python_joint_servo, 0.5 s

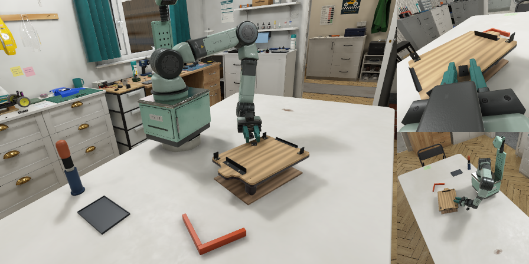R joints -59 73 -18 121 105 -61 8, 369 2 105, 55 -82 -16, -83 -56 0, 29. Camera 717 -763 517, -57 71 -41, 80 59 -8
arm.servo_j([-1.030, 1.278, -0.307, 2.116, 1.835, -1.059, 0.143])
arm.gripper.move(0.029)

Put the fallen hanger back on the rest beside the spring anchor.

arm.servo_j([-1.046, 1.326, -0.310, 2.080, 1.872, -1.115, 0.142])
